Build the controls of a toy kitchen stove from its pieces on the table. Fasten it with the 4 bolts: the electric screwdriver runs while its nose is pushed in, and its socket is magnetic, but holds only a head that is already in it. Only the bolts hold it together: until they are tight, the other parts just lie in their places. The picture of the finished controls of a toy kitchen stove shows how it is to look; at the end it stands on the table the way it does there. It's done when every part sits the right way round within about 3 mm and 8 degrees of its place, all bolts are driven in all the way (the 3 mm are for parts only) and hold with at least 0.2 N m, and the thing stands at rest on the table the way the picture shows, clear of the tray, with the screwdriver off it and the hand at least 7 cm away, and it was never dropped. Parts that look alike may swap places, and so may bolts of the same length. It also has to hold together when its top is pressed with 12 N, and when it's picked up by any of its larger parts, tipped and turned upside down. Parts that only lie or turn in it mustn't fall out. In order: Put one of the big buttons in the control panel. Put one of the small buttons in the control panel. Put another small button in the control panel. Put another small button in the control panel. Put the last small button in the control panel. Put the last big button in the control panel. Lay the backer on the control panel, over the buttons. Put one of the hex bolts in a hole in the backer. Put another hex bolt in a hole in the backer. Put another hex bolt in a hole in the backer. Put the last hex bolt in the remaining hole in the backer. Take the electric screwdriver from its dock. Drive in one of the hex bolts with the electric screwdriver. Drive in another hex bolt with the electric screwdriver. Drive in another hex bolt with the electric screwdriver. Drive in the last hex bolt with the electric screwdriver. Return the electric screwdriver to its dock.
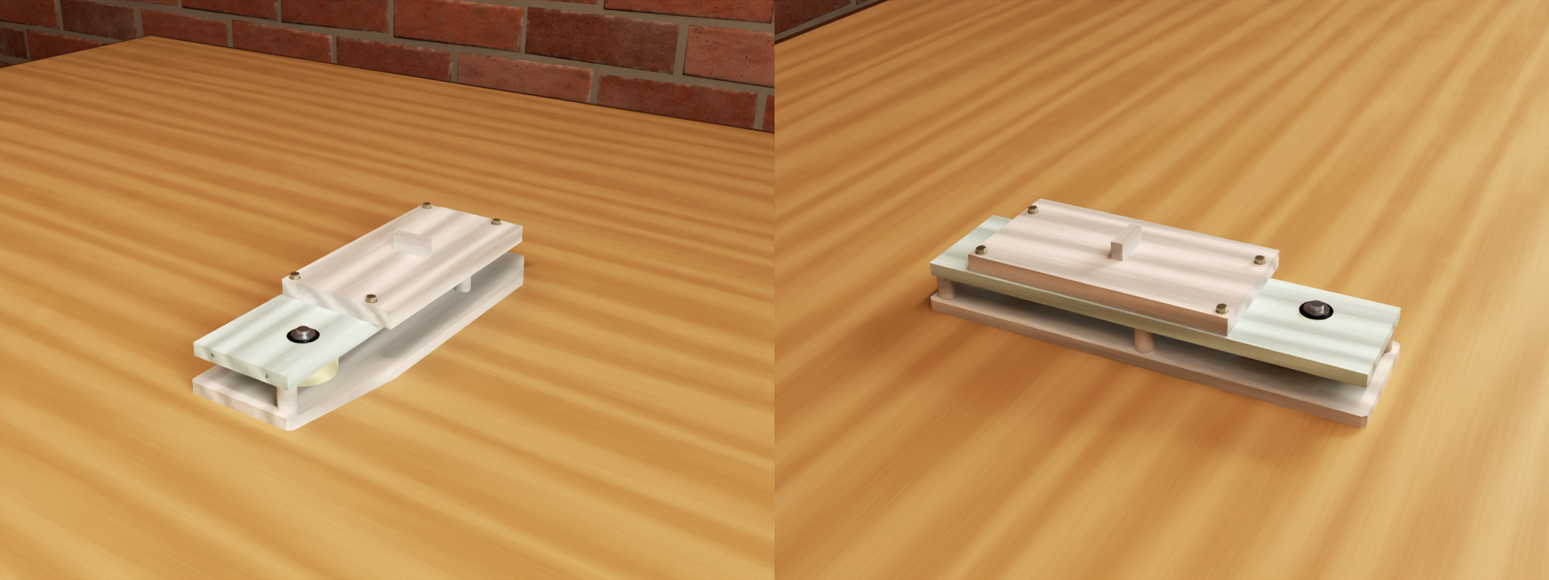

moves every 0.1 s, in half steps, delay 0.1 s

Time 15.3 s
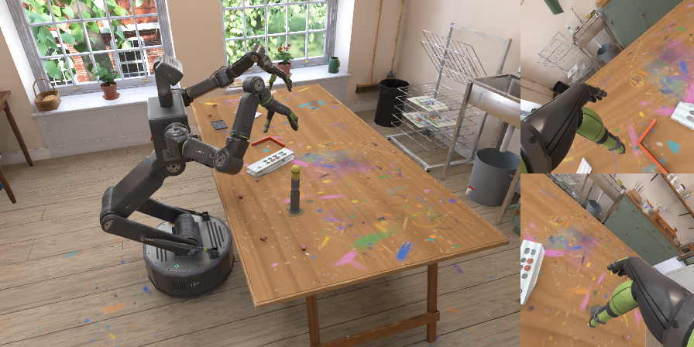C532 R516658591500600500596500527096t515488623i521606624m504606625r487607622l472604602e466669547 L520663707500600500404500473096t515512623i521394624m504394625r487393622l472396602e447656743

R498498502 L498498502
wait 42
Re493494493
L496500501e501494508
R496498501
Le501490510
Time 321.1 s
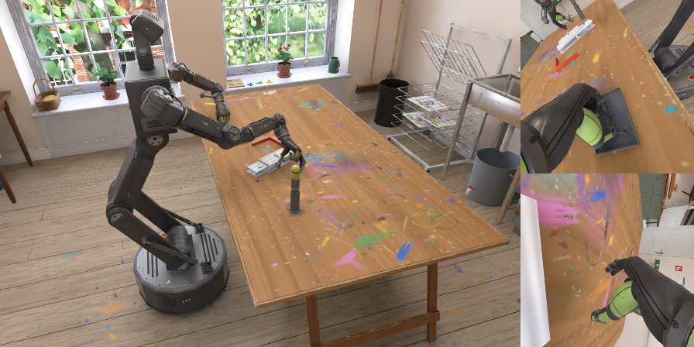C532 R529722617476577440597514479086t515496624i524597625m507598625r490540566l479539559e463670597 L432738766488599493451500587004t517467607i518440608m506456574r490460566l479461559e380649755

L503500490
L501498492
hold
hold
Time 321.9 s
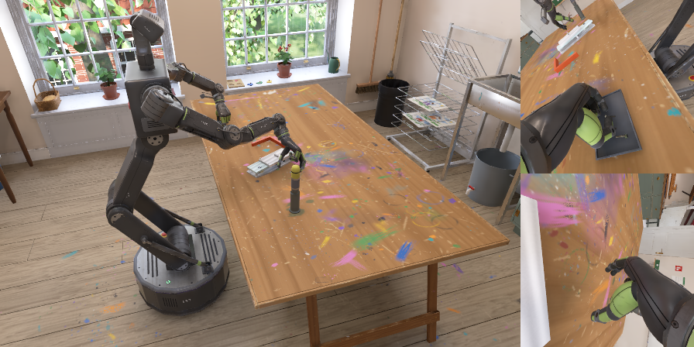C532 R529722617476577440597514479086t515496624i524597625m507598625r490540566l479539559e463670597 L433738765488599493451500587004t518466607i518440608m506456574r490460566l479461559e380649755

hold
hold
Lt500501500
hold
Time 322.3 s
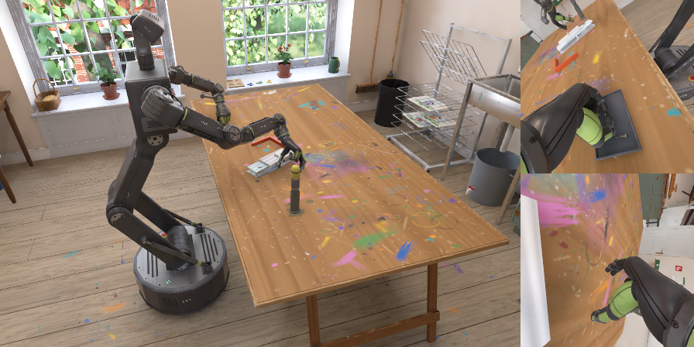C532 R529722617476577440597514479086t515496624i524597625m507598625r490540566l479539559e463670596 L433738765488599493451500587003t518466606i518440608m506456574r490460566l479461559e378653754

L497498496
L495500495
Lt499501500
L497502496
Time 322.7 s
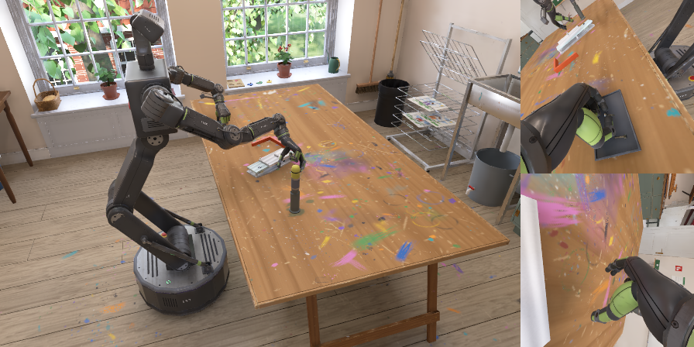C532 R529722617476577440597514479086t515496624i524597625m507598625r490540566l479539559e463670597 L432738765488599493451500587004t518466606i518440607m506456574r490460566l479461559e378653754

Lt500498499i500502499
L498500498t501495499i501504499m500500497r500500497l501499498
Lt501494498i501505498
Lm500500497r500500497l501500497
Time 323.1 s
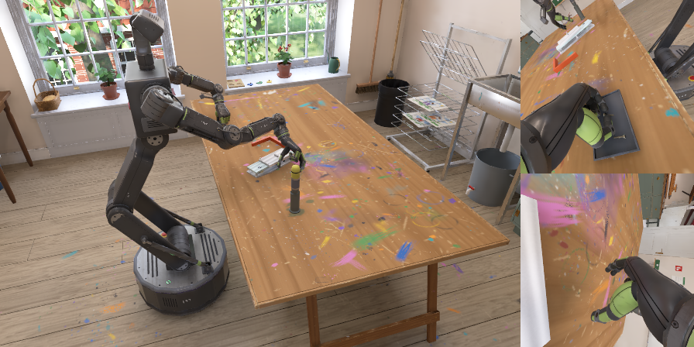C532 R529722617476577440597514479086t515496624i524597625m507598625r490540566l479539559e463670597 L432739765488599493451500587000t518464605i519443606m506456572r490460564l479460558e378653754

Lt500497499i500503499m500500497r500500497l500500498
Lt500498500m500500497l500500498
L499498496t500498500i500502500m500500497r500500497l500500498
L499500496t500497500i500502500m500500497r500499497l500499498
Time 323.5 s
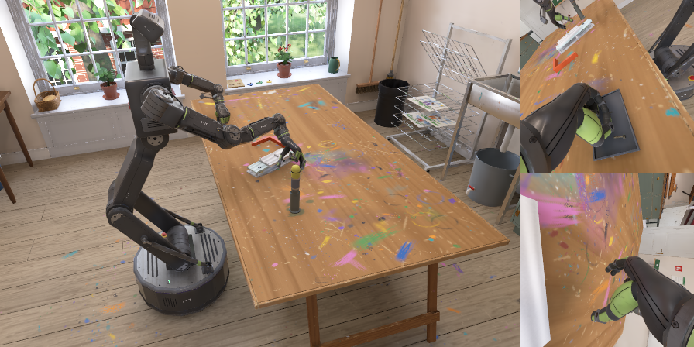C532 R529722617476577440597514479086t515496624i524597625m507598625r490540566l479539559e463670597 L432739765488599493451500587000t518460604i519446605m506456568r490460561l479460555e378653754

L498500498t500500501i500500501m500500497l500499498
Lt500501501i500499501l500499498
Lm500499500r500499500l500499500
Lm500500502r500499502l500501502
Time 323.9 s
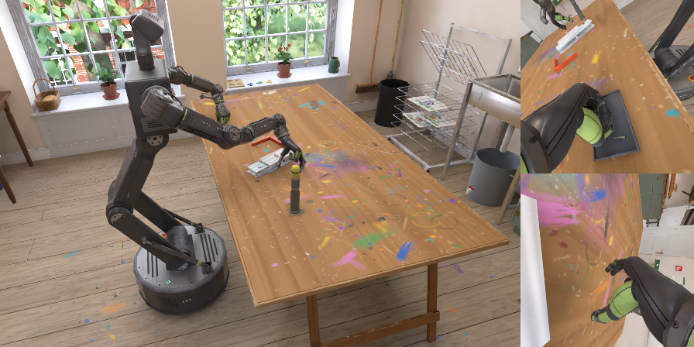C532 R528722617476577440597514479086t515496624i524597625m507598625r490540566l479539559e463670597 L432739765488599493451500587000t518460604i519446606m506456565r490459558l479459553e378653754

Lt500499500i500501500l500501502
Lr500500501
hold
hold
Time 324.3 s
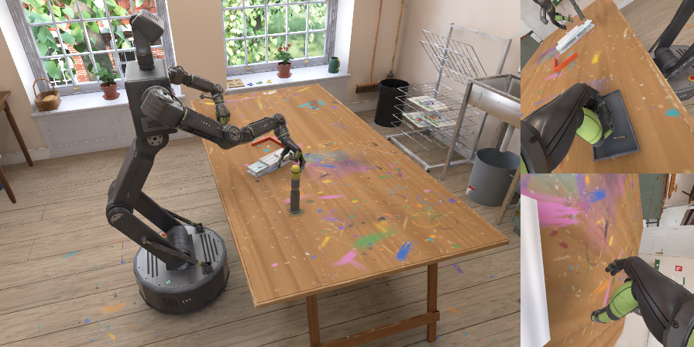C532 R529722617476577440597514479086t515496624i524597625m507598625r490540566l479539559e463670597 L432739765488599493451500587000t518460604i519446606m506456567r490458560l479460555e378654754

L498500498
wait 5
Le486568468
hold
Lt500498500
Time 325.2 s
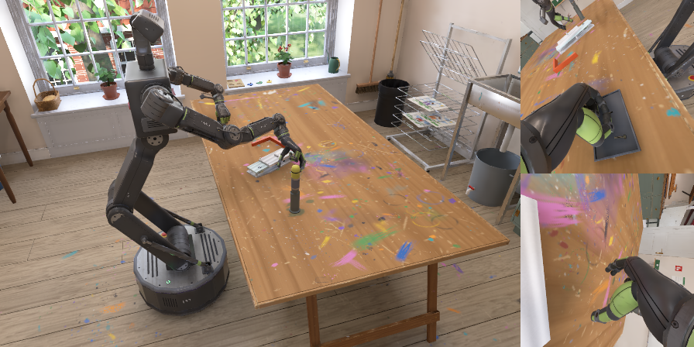C532 R529722617476577440597514479086t515496624i524597625m507598625r490540566l479539559e463670597 L433739764489599493452500588000t518460604i519446606m506456567r490458560l479460555e377656753

Li500502500
Lt500499500
hold
hold
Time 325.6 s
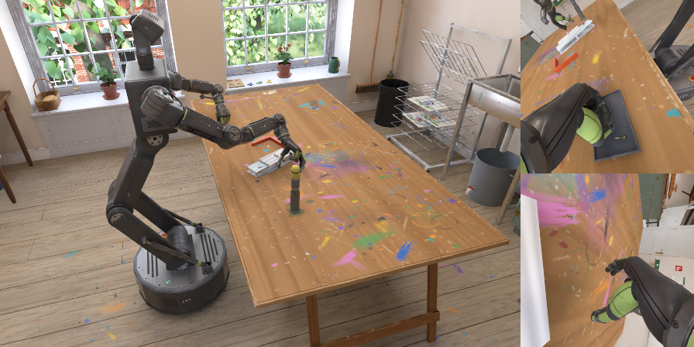C532 R528722617476577441597514479086t515496624i524597625m507598625r490540566l479539559e463670597 L432739765488599493451500587000t518459605i519446606m506456567r490458560l479460555e375662750

hold
L496500499
hold
Le503512494
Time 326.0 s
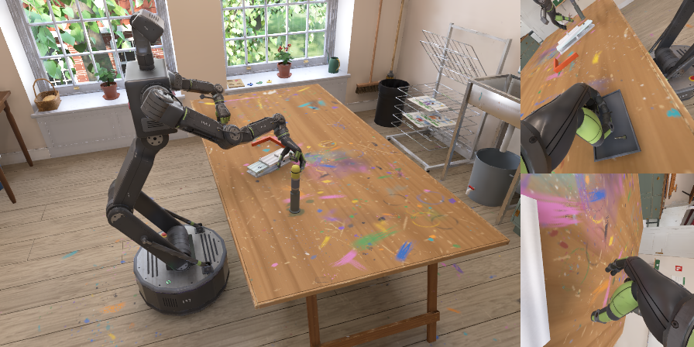C532 R529722617476577440597514479086t515496624i524597625m507598625r490540566l479539559e463670597 L432739765488599493451500587000t518459605i519446606m506456567r490458560l479460555e375662750

hold
hold
hold
hold
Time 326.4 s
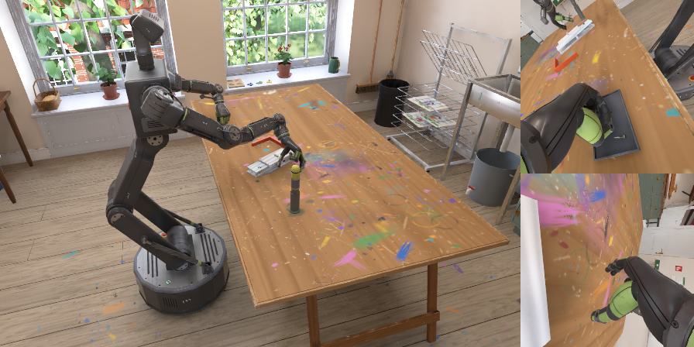C532 R528722617476577440597514479086t515496624i524597625m507598625r490540566l479539559e463670597 L432739765488599493451500587000t518460605i519446606m506456567r490458560l479460555e375663750

hold
L499494496l500500499
L501484492m500500499r500500499l500499499
L506472483500502500500t500498499m500499498r500499498l500499498
L514464472
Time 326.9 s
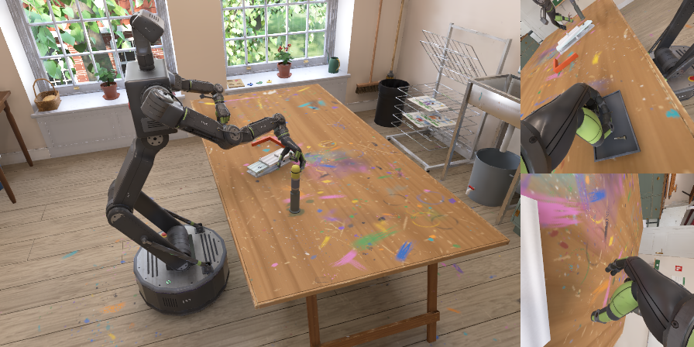C532 R529722617476577440597514479086t515496624i524597625m507598625r490540566l479539559e463670597 L432738764488599493451500587000t518460605i519446607m506456567r490458560l478460554e374662750

L527464451500504500500t500498500
L537464430500506500500l501500501
L545468415500506500500m500501501r500501501
L550472408500506500500
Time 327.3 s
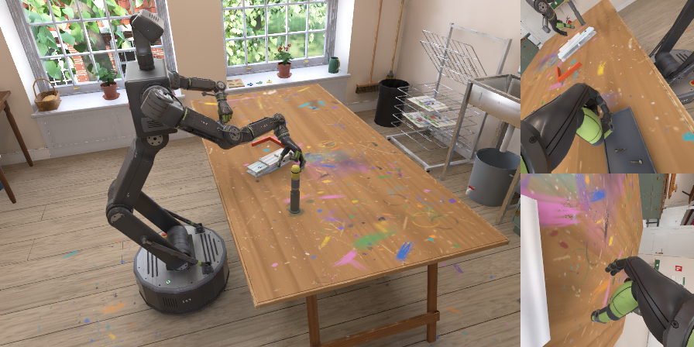C532 R528722617476577440597514479086t515496624i524597625m507598625r490540566l479539559e463670596 L438731755487599494454500589000t518459605i519446607m506455565r490458558l478459553e372661751

L553476406500506500500t500499499m500500502
L552478408500506498500m500500501r500500501l500501501
L548480408501506494500i500501499m500500501e528514490
L547482405504504486500t500499500
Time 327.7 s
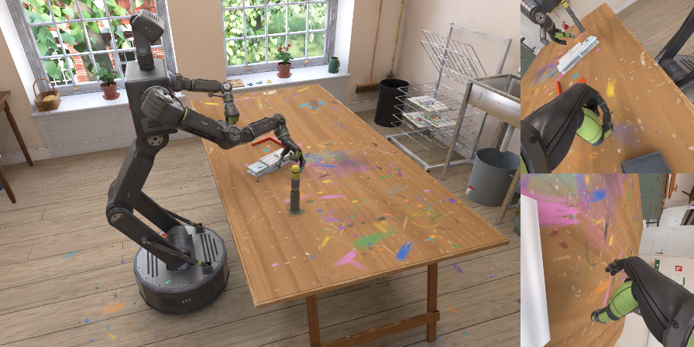C532 R529722617476577440597514479086t515496624i524597625m507598625r490540566l479539559e463670597 L449726735487599495458499591000t518459605i519446607m506456567r490458559l479459554e377664749

L547484405509504479500
L545484405511506475500
L545482405512506469500
L545484403513504465500
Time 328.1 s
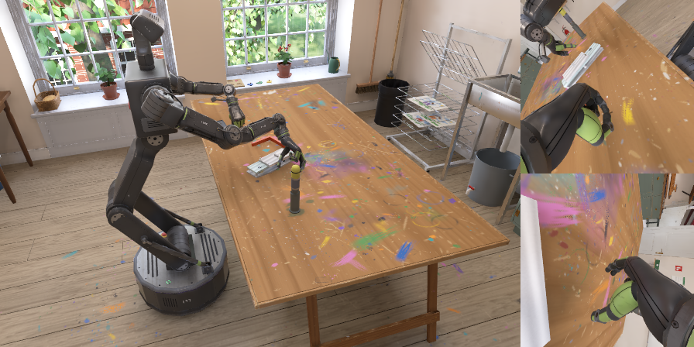C532 R529722617476577440597514479086t515496624i524597625m507598625r490540566l479539559e463670597 L460723715500600501462499592000t518459605i519446607m506456567r490458560l479460555e380667747

L545486403515504464500
L545486403515504462500
L545486403515506460500m500500501
L543490405515506460500
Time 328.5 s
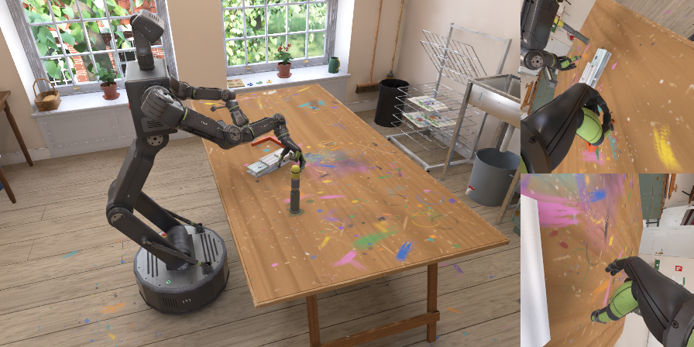C532 R529722617476577440597514479086t515496624i524597625m507598625r490540566l479539559e463670597 L471720695526596511464499593000t518459605i519446607m506456567r490458560l479460555e384673741

L545492405516506458500
L545494405516506454500
L545496405516504454500
L545496405516504452500
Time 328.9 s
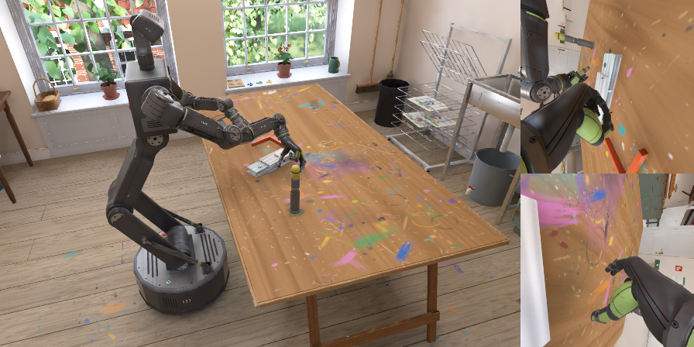C532 R529722617476577440597514479086t515496624i524597625m507598625r490540566l479539559e463670597 L483718675555581520468499595000t518459605i519446607m506456568r490458560l479460555e388684730

L544498407518506452500
L544502409518506452500
L539504418516506456500
L531506431513504463500
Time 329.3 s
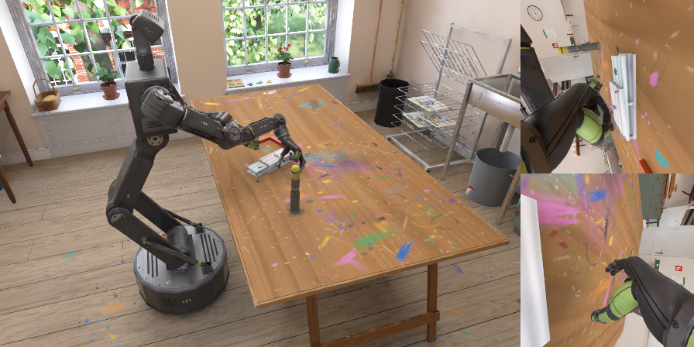C532 R529722617476577441597514479086t515496624i524597625m507598625r490540566l479539559e463670597 L494716656580555525471498596000t518459605i519446607m506456568r490458560l479460555e390695712

L525508447510504473500
L522510458507504479500
L521512462504502486500
L524518457503500494500
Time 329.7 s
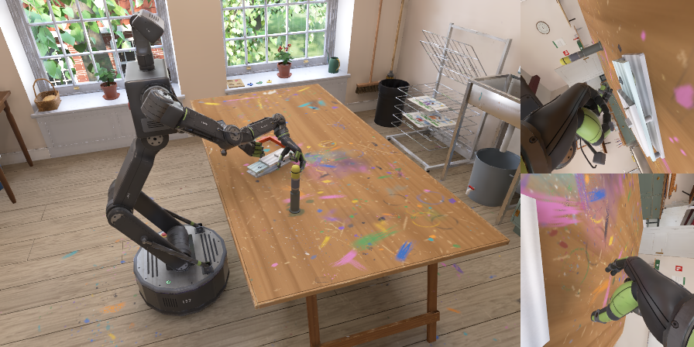C532 R529722617476577441597514479086t515496624i524597625m507598625r490540566l479539559e463670597 L501717643590534526473497596000t518459605i519446607m506456568r490458560l479460555e390700697

L521522460
L514524474500500498500
L504520488
hold
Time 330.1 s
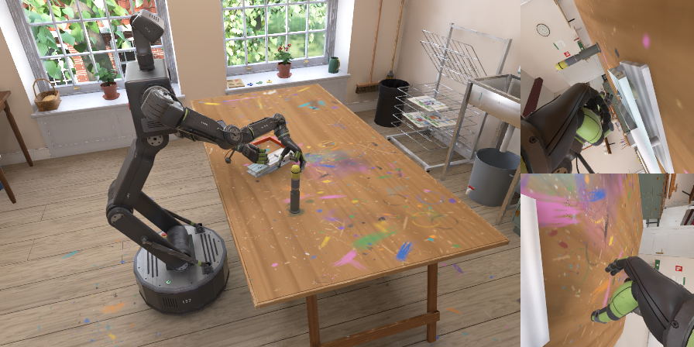C532 R529722617476577441597514479086t515496624i524597625m507598625r490540566l479539559e463670597 L505721635591531527473497596000t518459605i519446607m506456568r490458560l479460555e392701687

hold
hold
hold
hold
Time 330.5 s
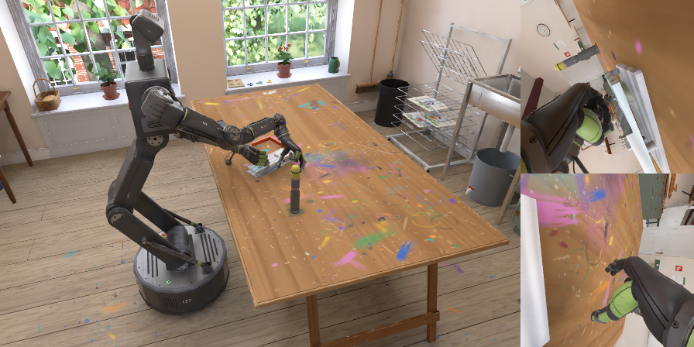C532 R529722617476577441597514479086t515496624i524597625m507598625r490540566l479539559e463670597 L505723635591531526473497596000t518459605i519446607m506456568r490458560l479460555e392701686

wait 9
L500500502i500501500r500500501
L501502506
L501504506l500500501
L500502502m500500501
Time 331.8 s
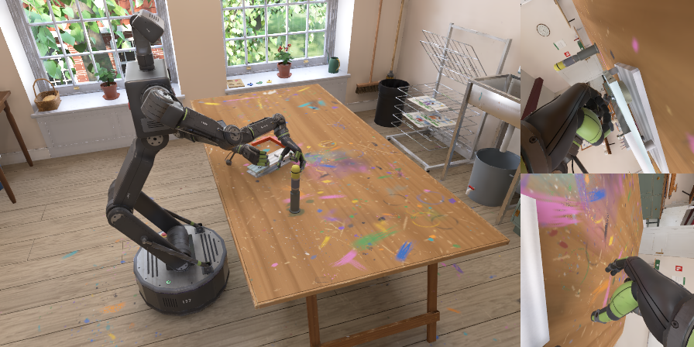C532 R529722617476577441597514479086t515496624i524597625m507598625r490540566l479539559e463670597 L506723636591531526473497596000t518459605i519446607m506456568r490458561l479460555e392701686

L498500498r500501501
hold
Lm500500501
hold
Ll500500501
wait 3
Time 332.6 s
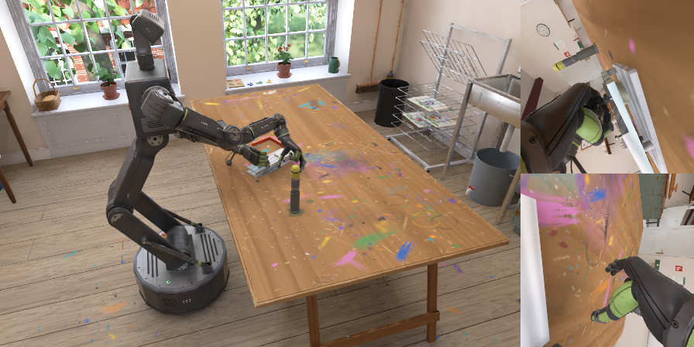C532 R529722617476577441597514479086t515496624i524597625m507598625r490540566l479539559e463670597 L506724636591531526473497596000t518459605i519446607m506456570r490459562l479460556e392701686

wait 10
L496500499
hold
L496500497
hold
L498500498
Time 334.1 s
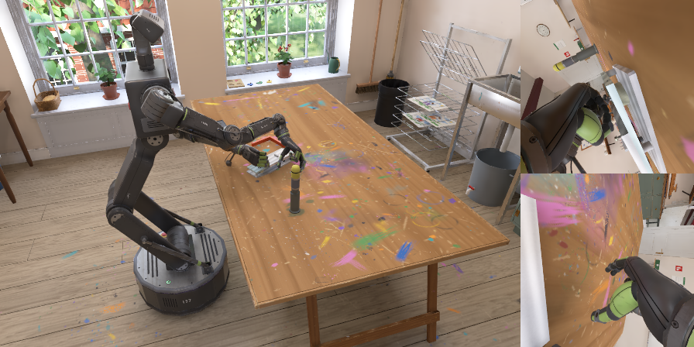C532 R529722617476577441597514479086t515496624i524597625m507598625r490540566l479539559e463670597 L505724635591531526473497596000t518459605i519446607m506456570r490459562l479460556e392701686

L498500500
L498500500
hold
L498500500
